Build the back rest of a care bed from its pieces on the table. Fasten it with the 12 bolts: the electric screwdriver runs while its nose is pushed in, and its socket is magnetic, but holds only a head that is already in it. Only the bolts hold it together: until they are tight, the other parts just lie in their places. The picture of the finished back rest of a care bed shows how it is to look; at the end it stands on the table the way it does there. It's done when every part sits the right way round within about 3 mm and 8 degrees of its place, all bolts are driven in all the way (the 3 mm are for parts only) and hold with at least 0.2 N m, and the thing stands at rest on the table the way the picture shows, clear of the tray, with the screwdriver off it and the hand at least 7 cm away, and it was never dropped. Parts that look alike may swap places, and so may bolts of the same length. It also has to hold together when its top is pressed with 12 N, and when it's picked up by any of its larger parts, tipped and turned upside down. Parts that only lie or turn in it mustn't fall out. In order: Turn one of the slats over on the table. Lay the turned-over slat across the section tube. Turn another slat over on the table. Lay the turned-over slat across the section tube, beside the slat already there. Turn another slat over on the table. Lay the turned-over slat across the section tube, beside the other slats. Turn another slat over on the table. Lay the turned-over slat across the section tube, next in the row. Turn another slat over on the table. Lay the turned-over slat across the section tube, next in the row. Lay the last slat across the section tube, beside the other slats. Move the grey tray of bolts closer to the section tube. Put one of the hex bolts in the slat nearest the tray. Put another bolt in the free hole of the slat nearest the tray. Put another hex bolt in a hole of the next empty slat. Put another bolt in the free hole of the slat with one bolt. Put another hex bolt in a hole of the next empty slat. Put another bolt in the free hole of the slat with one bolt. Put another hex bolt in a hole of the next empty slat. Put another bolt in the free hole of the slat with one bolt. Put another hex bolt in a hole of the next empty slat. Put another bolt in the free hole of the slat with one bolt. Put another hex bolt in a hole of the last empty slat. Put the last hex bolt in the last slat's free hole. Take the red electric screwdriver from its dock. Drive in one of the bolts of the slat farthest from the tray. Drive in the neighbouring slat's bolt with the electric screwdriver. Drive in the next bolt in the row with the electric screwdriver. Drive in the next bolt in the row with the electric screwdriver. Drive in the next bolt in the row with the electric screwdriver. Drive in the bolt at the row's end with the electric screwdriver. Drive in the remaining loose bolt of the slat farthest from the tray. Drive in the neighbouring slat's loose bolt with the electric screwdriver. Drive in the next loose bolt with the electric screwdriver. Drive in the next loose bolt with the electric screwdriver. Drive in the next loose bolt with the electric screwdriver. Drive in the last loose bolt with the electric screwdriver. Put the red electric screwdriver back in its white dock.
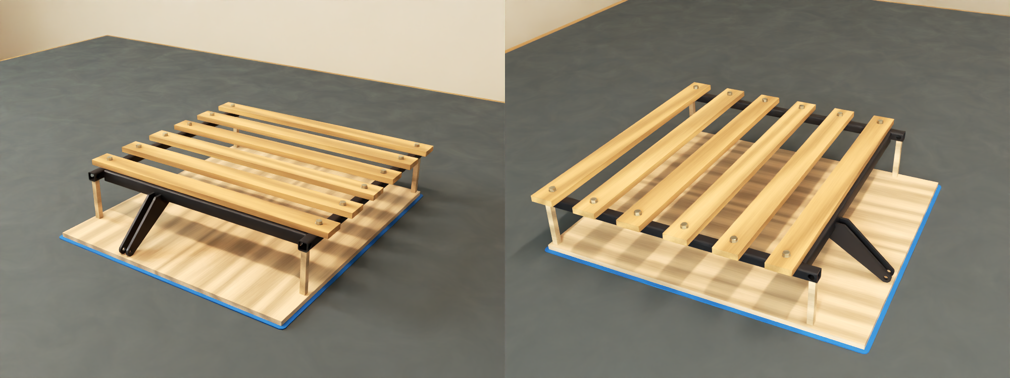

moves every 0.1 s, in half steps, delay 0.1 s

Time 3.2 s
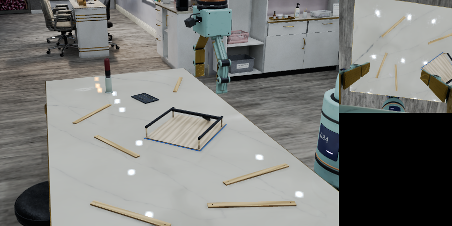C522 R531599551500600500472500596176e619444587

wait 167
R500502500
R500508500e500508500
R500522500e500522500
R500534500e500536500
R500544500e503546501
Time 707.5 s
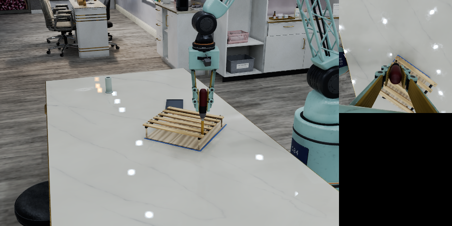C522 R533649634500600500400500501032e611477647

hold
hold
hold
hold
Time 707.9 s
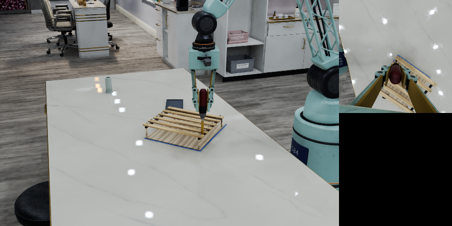C522 R533649634500600500400500501032e611477647

hold
hold
hold
hold
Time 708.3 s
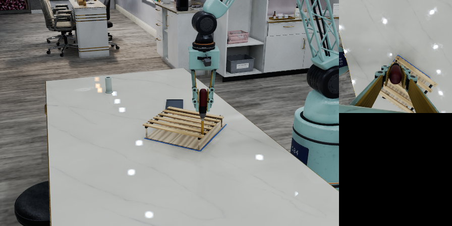C522 R533649634500600500400500501032e611477647

hold
hold
hold
hold
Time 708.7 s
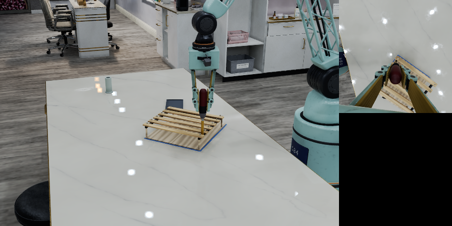C522 R533649634500600500400500501032e611477647

hold
hold
hold
R500500500
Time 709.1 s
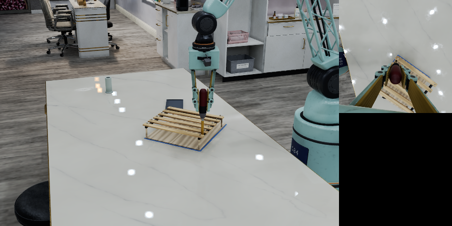C522 R533649634500600500400500501032e611477647

R500496500
R500488500
R500478500
R497474495
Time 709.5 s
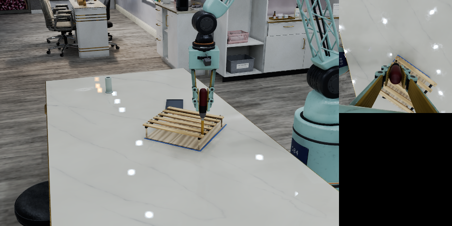C522 R533648634500600500400500501032e611477647

R490478482503500501500
R487486475
R489496472504500500500
R492502477
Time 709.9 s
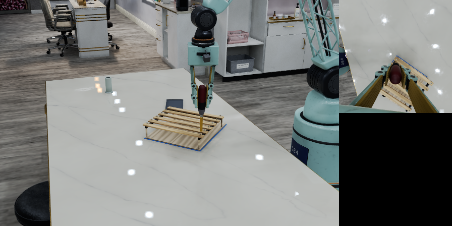C522 R531644630500600502400500501032e613476645

R495502487500500500500
R499502498
hold
hold
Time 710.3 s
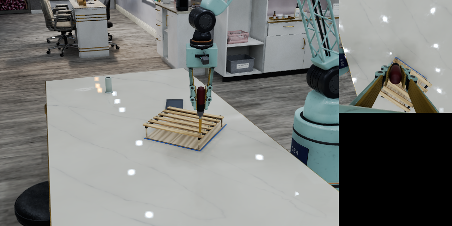C522 R530644627501600503400500501032e611477643

hold
hold
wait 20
R500500500
R500502500
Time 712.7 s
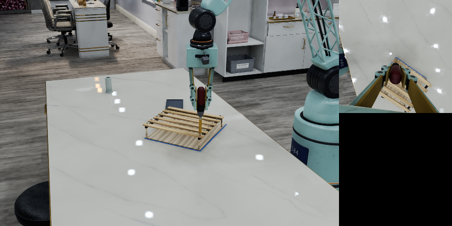C522 R530645627500600503400500501032e611477644

R500502500
R500502500
R500502500
R500502500
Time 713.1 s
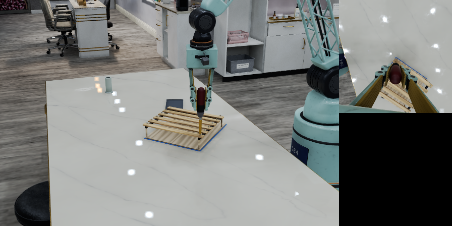C522 R530645627500600503400500501032e611477643

R500500500502504499500
R499498498502528499500
R499498498500560500500
R500498500500578500500
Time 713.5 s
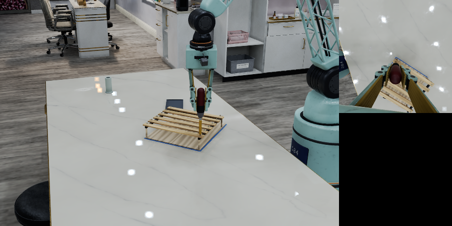C522 R530646627501600503401501511032e610477643

R501498502500580500500
R500500500500578500500
R500500500500576500500
R500498500500552500500
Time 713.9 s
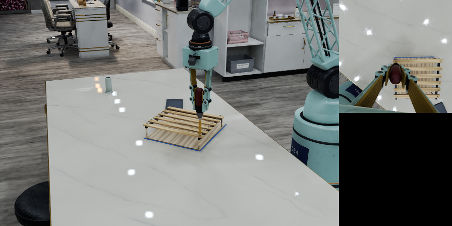C522 R530646627503600502425501566032e609478643

hold
R500498500500502500500
hold
hold
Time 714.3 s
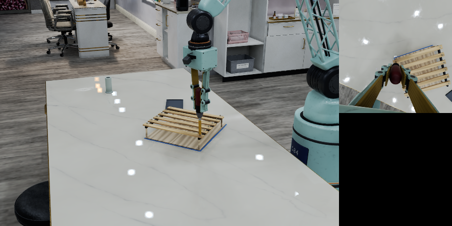C522 R530646627503600501442501581032e609478644

hold
hold
R500498500500502500500
hold
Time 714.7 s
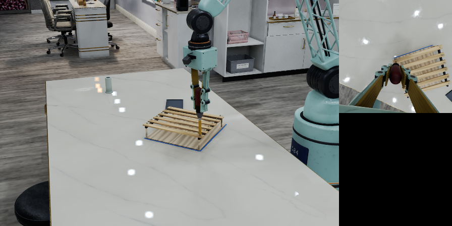C522 R530646627503600501442501581032e609478644

hold
hold
hold
hold
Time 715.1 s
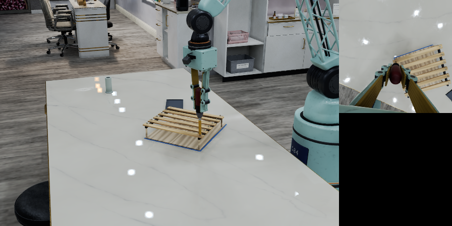C522 R530646627503600501443501582032e609478644

hold
hold
hold
hold
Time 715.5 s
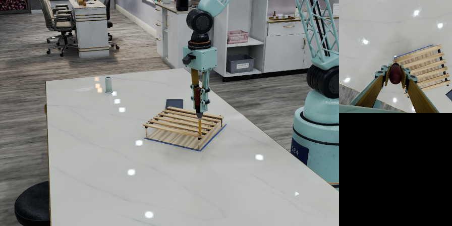C522 R530646627503600501443501582032e609478644

hold
R500500500
R500502500
R501504502
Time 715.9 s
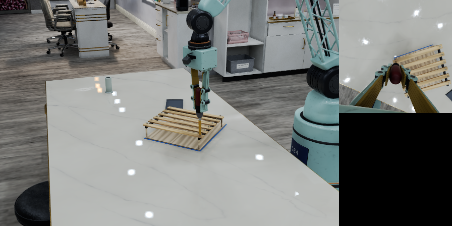C522 R530646627503600501443501582032e609478644

R501508502
R501510502
hold
R500508500
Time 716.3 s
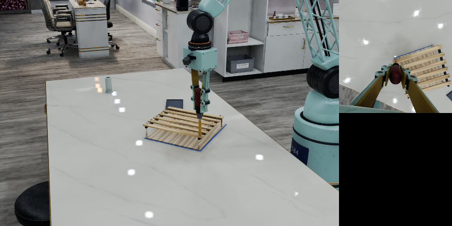C522 R530647627503600501443501582032e608478644

hold
R500508500
hold
hold
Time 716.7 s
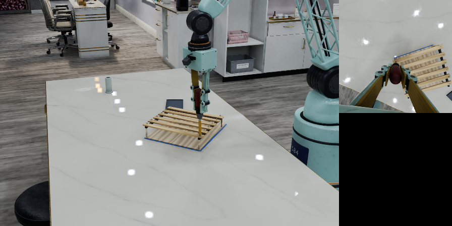C522 R530647627503600501443501582032e608478644

hold
hold
hold
hold
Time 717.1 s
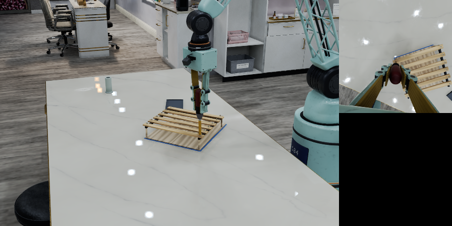C522 R530647627503600501443501582032e608478644

R500508500
hold
hold
R500506500
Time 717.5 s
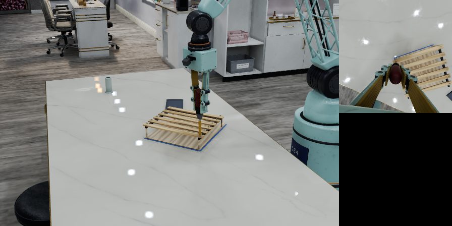C522 R530647627503600501443501582032e608478643

hold
hold
hold
hold
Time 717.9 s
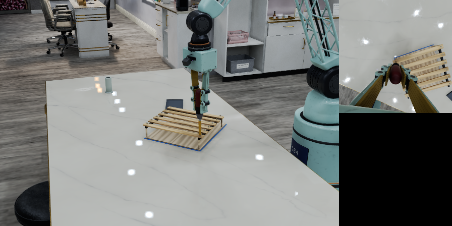C522 R530647627503600501443501582032e608478643

hold
hold
hold
hold
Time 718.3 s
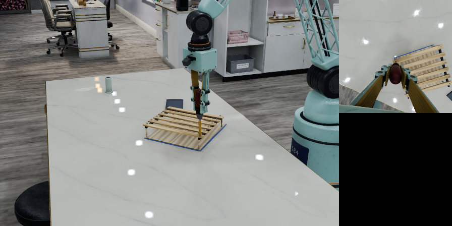C522 R530647627503600501443501582032e608478643

hold
hold
hold
hold
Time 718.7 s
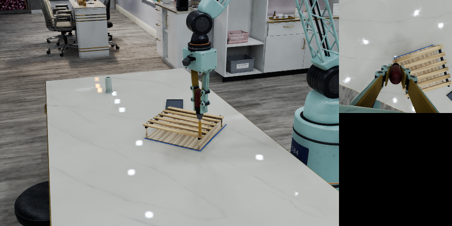C522 R530647627503600501443501582032e608478643

hold
R500506500
hold
hold
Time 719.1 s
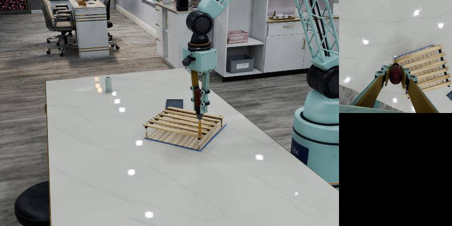C522 R530648627503600501443501582032e607478643

R500506500
hold
R501506502
hold
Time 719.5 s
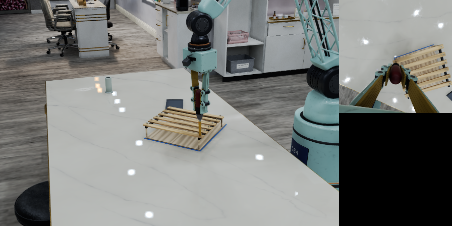C522 R530648627503600501443501582032e607478643

hold
R498506501
R499506503
hold
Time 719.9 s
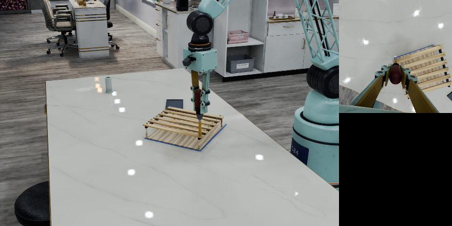C522 R530648628503600501442501582032e608478644

hold
R500508500
hold
hold
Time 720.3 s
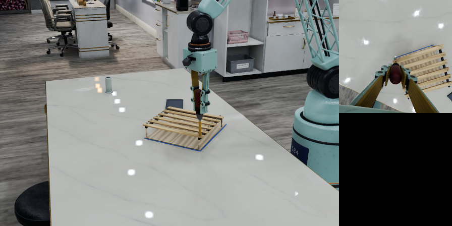C522 R530648628503600501443501582032e607478644

hold
hold
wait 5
R500504500
R501502502
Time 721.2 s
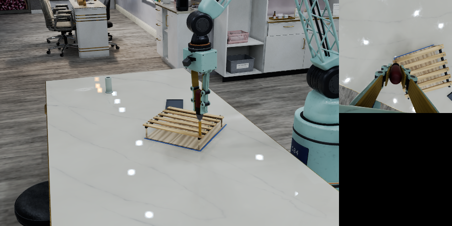C522 R530648628503600501443501582032e607478644

R501500502
R501498502
R500498500
hold
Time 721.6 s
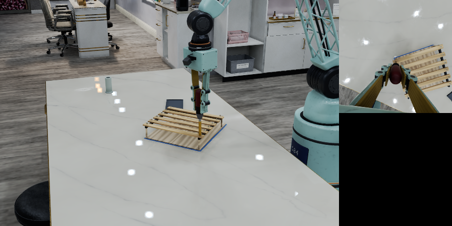C522 R530647628503600501443501582032e608478644

hold
hold
hold
hold
hold
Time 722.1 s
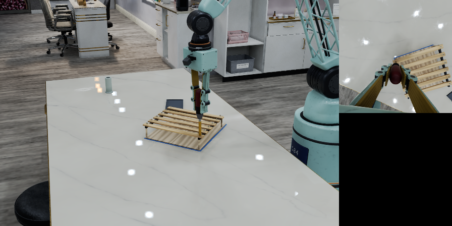C522 R530647628503600501443501582032e608478644

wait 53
R500498500
R500492500
R499486503
R502480508
R509480516
